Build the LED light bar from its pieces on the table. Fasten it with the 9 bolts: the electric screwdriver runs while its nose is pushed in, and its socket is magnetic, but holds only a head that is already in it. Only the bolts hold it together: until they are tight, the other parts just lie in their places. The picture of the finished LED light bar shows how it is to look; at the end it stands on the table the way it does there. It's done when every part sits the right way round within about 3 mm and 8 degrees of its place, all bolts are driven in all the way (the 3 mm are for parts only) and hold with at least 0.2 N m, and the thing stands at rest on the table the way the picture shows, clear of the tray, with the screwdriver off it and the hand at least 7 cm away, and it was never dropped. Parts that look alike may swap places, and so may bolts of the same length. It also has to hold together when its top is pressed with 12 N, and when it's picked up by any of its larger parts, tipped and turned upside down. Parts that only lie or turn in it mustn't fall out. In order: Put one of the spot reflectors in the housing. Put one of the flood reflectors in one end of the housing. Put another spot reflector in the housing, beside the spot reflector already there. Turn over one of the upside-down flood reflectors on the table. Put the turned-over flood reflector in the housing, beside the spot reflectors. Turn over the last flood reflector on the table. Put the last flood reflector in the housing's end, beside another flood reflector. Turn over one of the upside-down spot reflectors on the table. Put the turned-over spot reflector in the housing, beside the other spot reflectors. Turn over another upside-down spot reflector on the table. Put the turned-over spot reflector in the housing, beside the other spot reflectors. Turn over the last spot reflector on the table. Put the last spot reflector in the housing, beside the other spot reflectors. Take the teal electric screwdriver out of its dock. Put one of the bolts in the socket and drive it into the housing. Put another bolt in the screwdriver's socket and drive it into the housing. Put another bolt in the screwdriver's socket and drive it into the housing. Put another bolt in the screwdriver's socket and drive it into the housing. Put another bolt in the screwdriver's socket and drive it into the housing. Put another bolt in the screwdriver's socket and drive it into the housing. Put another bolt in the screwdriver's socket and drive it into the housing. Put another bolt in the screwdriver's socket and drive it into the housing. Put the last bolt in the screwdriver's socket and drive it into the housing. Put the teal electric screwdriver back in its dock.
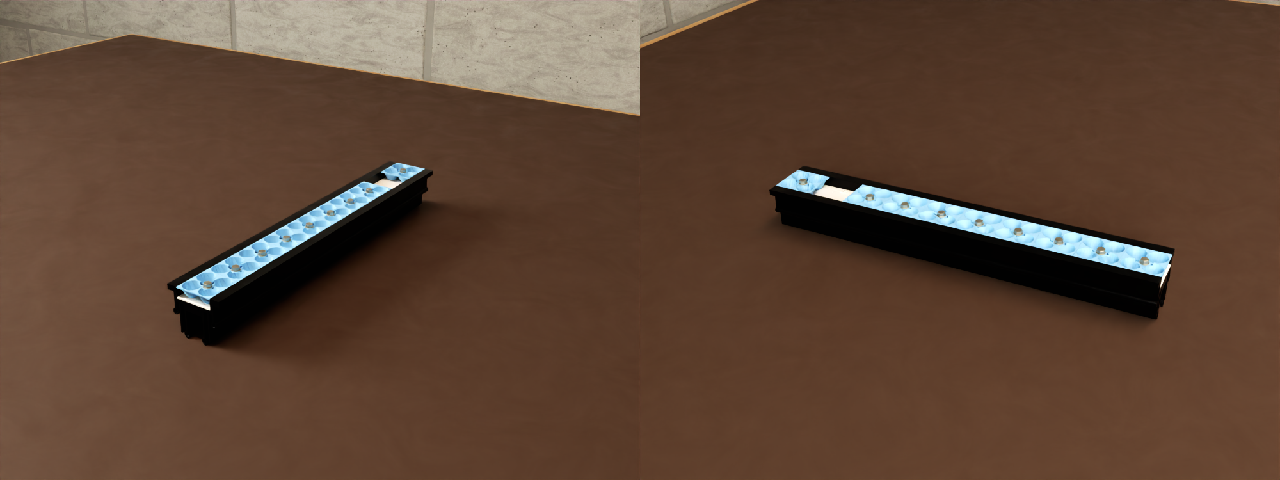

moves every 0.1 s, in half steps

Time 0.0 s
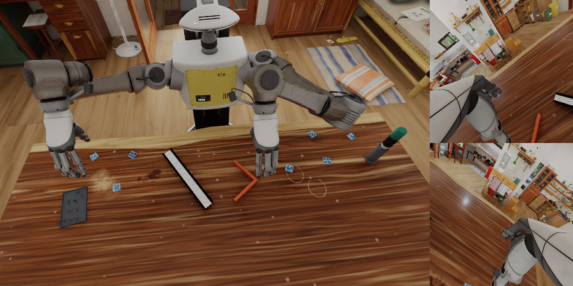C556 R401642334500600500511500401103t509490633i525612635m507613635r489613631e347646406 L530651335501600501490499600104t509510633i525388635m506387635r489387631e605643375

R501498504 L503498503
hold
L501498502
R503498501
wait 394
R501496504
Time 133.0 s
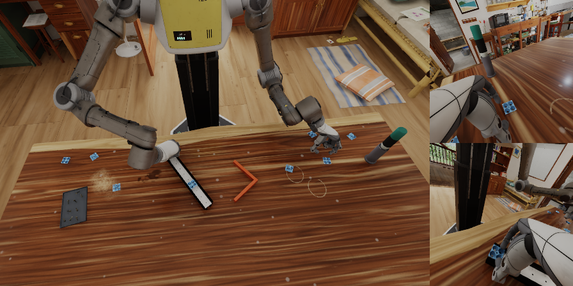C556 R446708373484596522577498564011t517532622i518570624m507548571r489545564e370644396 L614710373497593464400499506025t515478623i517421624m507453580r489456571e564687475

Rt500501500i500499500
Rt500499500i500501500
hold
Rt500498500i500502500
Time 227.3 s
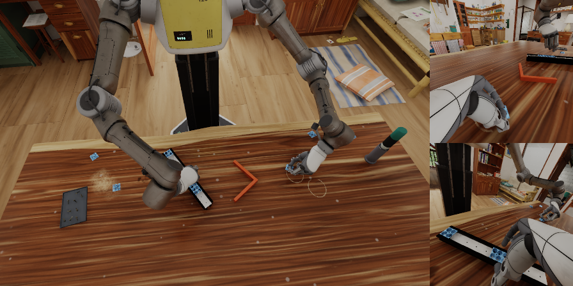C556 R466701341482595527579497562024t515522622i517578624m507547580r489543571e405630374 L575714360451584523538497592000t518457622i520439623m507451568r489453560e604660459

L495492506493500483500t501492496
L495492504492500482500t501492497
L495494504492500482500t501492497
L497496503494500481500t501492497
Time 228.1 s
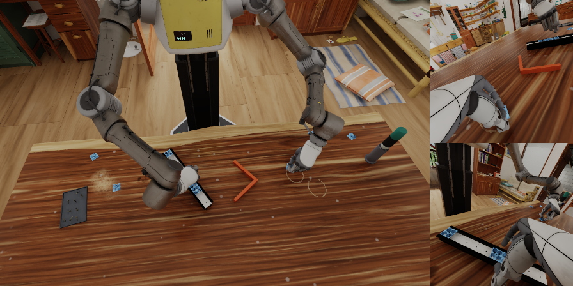C556 R466701341482595527579497562024t515522622i517578624m507547580r489543571e405630374 L575713361476596513538497592000t518457622i520439623m507451568r489453560e606660465

L495496504493500483500
L495496504495500483500
L495496504494500481500
L494496502492502482500
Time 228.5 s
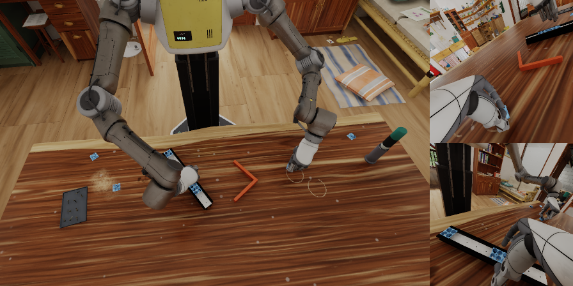C556 R466701341482595527579497562024t515522622i517578624m507547580r489543571e405630374 L575713361487599510537496593000t518457622i520439623m507451568r489453560e605661467

L492498502492502482500
L494498502492500482500
L494496502492500482500
L495496504492502482500
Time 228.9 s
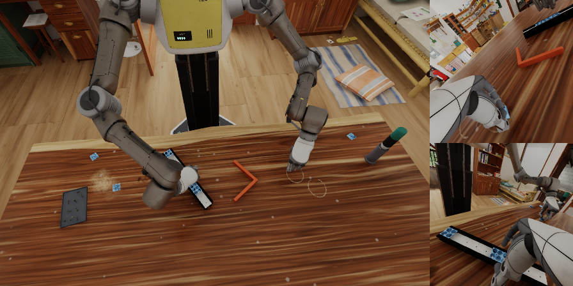C556 R466701341482595527579497562024t515522622i517578624m507547580r489543571e405630374 L575713361502600503538496593000t518457622i520439623m507451568r489453560e603663469

L495498504492502482500
L495498504494500481500
L495498504494500481500
L494498502492500482500
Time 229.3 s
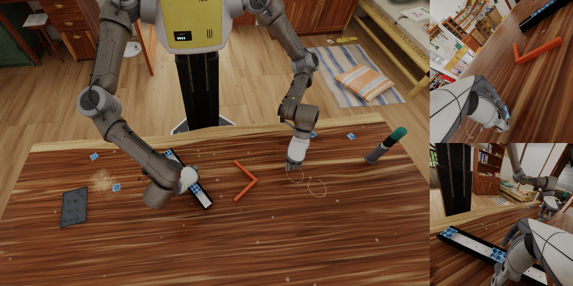C556 R466701341482595527579497562024t515522622i517578624m507547580r489543571e406630374 L575713361515599498538496593000t518457622i520439623m507451568r489453560e601666470

L495500504492500482500
L495500504492500482500
L495500504492502482500
L495500504492502482500
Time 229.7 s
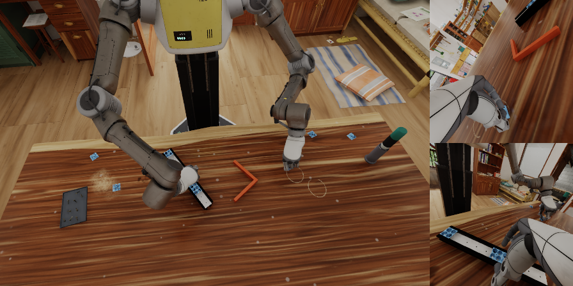C556 R466701341482595527579497562024t515522622i517578624m507547580r489543571e406630374 L575713361528596493537496593000t518457622i520439623m507451568r489453560e598668472

L495500504494500481500
L496500501494500481500
L496500501492500482500
L494500502492500482500
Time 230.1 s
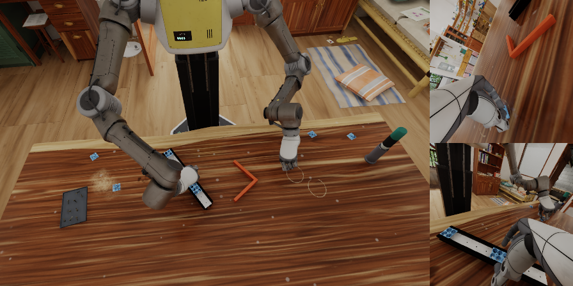C556 R466701341482595527579497562024t515522622i517578624m507547580r489543571e406630374 L575713361540591488537496593000t518457622i520439623m507451568r489453560e595671473

L495498504492500482500
L497500503491502480500
L496502501492502482500
L496502501492500482500
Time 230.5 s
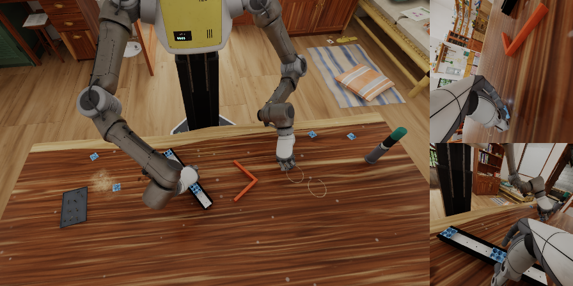C556 R466701341482595527579497562024t515522622i517578624m507547580r489543571e406630374 L575713361551585483537496593000t518457622i520439623m507451568r489453560e591674474

L497502503492500482500
L495500504492500482500
L497500503494500481500
L497502503494500481500
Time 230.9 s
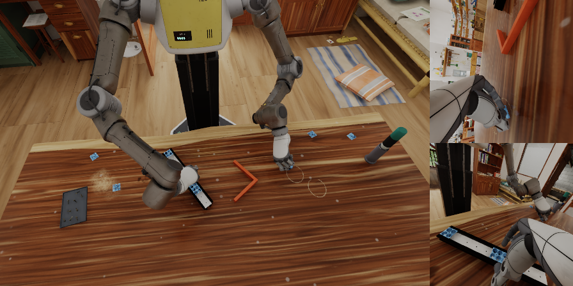C556 R466701341482595527579497562024t515522622i517578624m507547580r489543571e406630374 L575714361562575479536496593000t518457622i520439623m507451568r489453560e588676475

L497502503492500482500
L497502503492502482500
L499504503493502483500
L496506501493500485500
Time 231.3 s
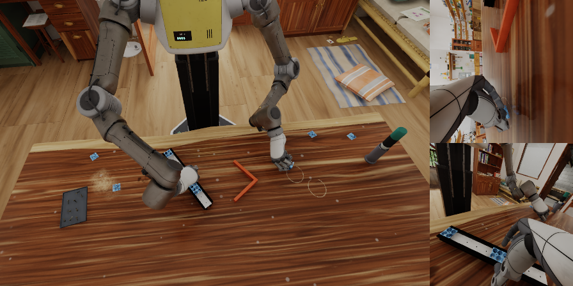C556 R466701341482595527579497562024t515522622i517578624m507547580r489543571e406630374 L575714361570566475537496593000t518457622i520439623m507451568r489453560e584678477

L497508503497500490500
L499508503498500494500
L501506502
L498504501
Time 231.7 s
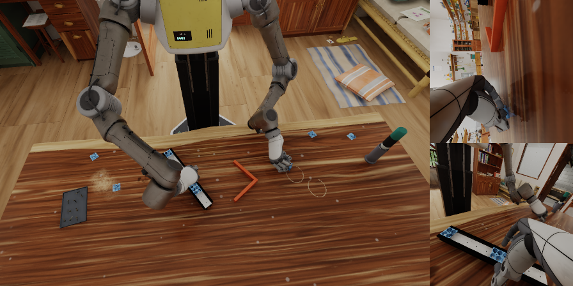C556 R466701341482595527579497562024t515522622i517578624m507547580r489543571e406630374 L575716361575561474536496593000t518457622i520439623m507451568r489453560e583679477

hold
Li501507497
hold
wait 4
L499500503
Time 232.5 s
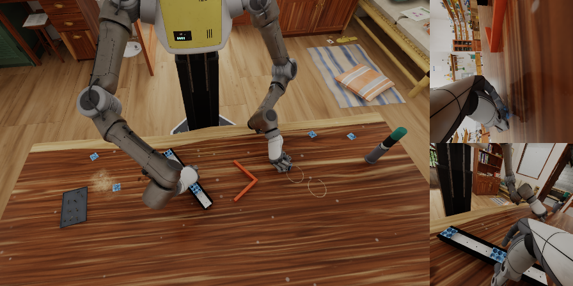C556 R466701341482595527579497562024t515522622i517578624m507547580r489543571e406630374 L575716361574561474536496593000t518457622i520439623m507451568r489453560e582679477

L493500504
L489500506
L489500506t502491496i501508496
L491500505
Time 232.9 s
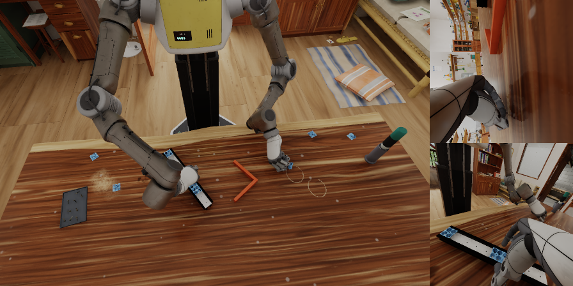C556 R466701341482595527579497562024t515522622i517578624m507547580r489543571e406630374 L574717362574561474536496593000t519454621i520442622m507451568r489453560e581680478

Lt500494498
L501498502t500494498i501506498
Lt500494498
Lt500494498
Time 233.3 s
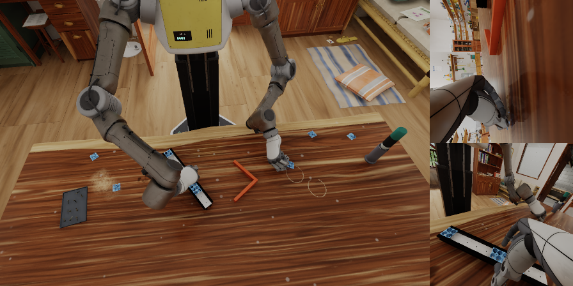C556 R466701341482595527579497562024t515522622i517578624m507547580r489543571e406630374 L574717362574561474536496593000t519454621i520442622m507452568r489453560e581680478

L498498501t500493497
Lt500493497
Lt500493497i501506497
Lt500493497
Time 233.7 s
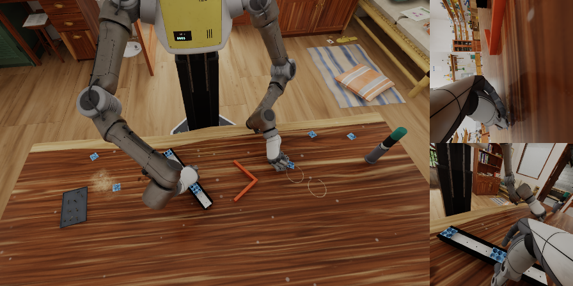C556 R466701341482595527579497562024t515522622i517578624m507547580r489543571e406630374 L574717362574561474536496593000t519454621i520442622m507452568r489453560e581680478

Lt500493497
Lt500493497
Lt500493497
Lt500493497
Lt500493497
Lt500493497
Lt500493497
Lt500493497
Lt500493497
L497496503t500496498i501504498m500500502r500501502
L494496502t499501500i500501500m500501504r501503507
L490496503t499508501i499495501m500501510r500502506
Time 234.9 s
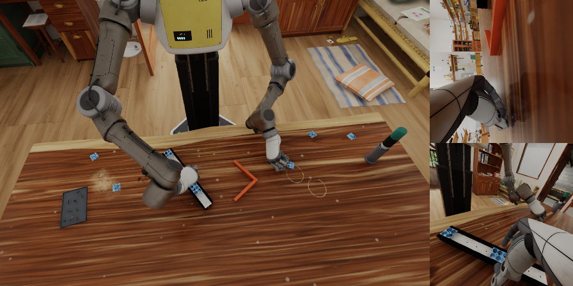C556 R466701341482595527579497562024t515522622i517578624m507547580r489543571e406630374 L573717362574561474536496593000t519455622i520442623m507452570r489455565e581680478

L489496504t499505501i499497501m500501506r501503508
L485494507t499507501i499495501m500500504r500501505
L482494508t500503500i500499500m500500502
L478490509t499505500i499496500
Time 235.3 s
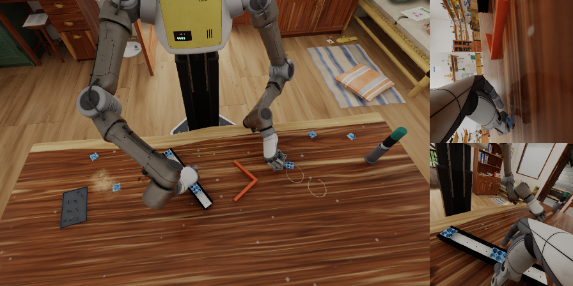C556 R466701341482595527579497562024t515522622i517578624m507547580r489543571e406630374 L570716363574561474536496593001t518462622i519437624m507453577r489457571e580681478

L480484509501500502500t500501500i500499500m500500502r500500501
L486480509503498510500t499504500i499496500m500500502
L495480506506498519500t500502500i500498500m500500502
L507486502510498526500t499505500i499495500m500500502
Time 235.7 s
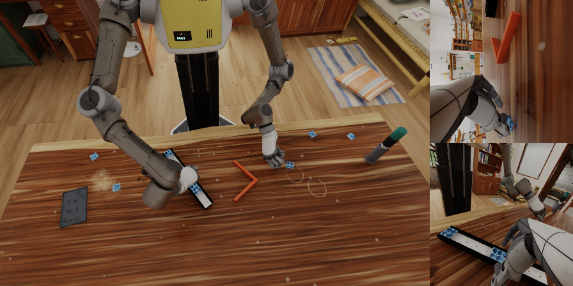C556 R466701341482595527579497562024t515522622i517578624m507547580r489543571e406630374 L567713364569569476536496593006t517465622i518433624m507453579r489457571e579681478

L515490500512498532500t500501500i500499500
L516490499513498536500t499504500i499496500
L517490501514498538500t500502500i500499500
L517492501514498538500t499504500i499496500
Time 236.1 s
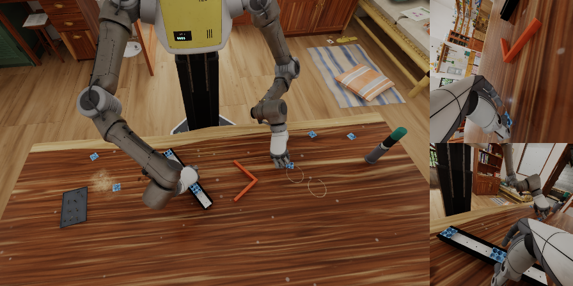C556 R466701341482595527579497562024t515522622i517578624m507547580r489543571e406630374 L570712364552584483536496593011t517468622i518430624m507453580r489457571e585678477

L517492501514498538500t500501500i500499500
L517492501512498538500t499504500i499496500
L519494500512498538500t500501500i500499500
L518494498514498538500t500504500i500497500
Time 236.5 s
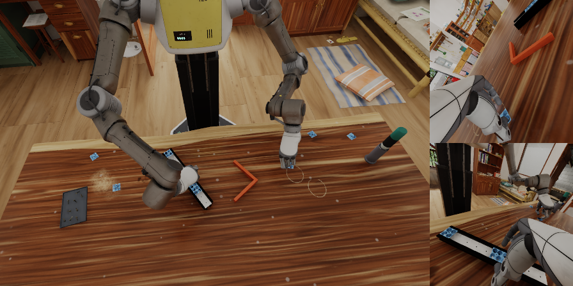C556 R466701341482595527579497562024t515522622i517578624m507547580r489543571e406630374 L573712365524597494535497594015t516471622i517427624m507453580r489457571e593673475

L518494498514498538500t500501500i500499500
L518494498512498538500t500503500i500497500
L516494499512498538500t500501500i500499500
L517494501514498538500t499503500i499497500
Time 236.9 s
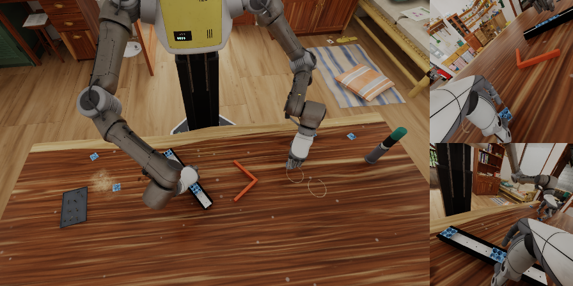C556 R466701341482595527579497562024t515522622i517578624m507547580r489543571e406630374 L575711364500600502535498594019t516474622i518425624m507453580r489457571e600667473

L519496500514498538500t500501500i500499500
L519496500511498536500t499503500i499497500
L516496499510498532500t500501500i500499500
L511496501508498525500t500502500i500498500
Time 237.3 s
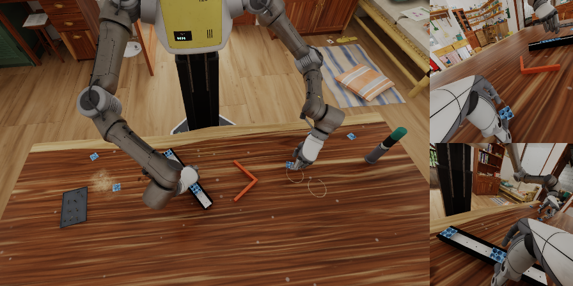C556 R466701341482595527579497562024t515522622i517578624m507547580r489543571e405630374 L578710364472595512534498594022t515476622i517422624m507453580r489457571e604662471

L506496500505498517500
hold
L499498503501500502500
hold
L499498503
